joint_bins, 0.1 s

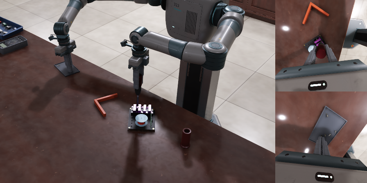R joints 69 72 -84 96 -91 74 -75, 530 -500 16, -2 13 -99, -99 -12 0, 2. L joints 93 22 -89 104 -87 91 7, 561 36 181, 0 0 -100, -97 -25 0, 37. Torso joints 660. Base. Camera 1709 943 1217, -63 -50 -60, -63 77 2

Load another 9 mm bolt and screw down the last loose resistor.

129 129 129 129 129 130 129 0 127 128 128 128 127 127 128 55 128 128 128 128
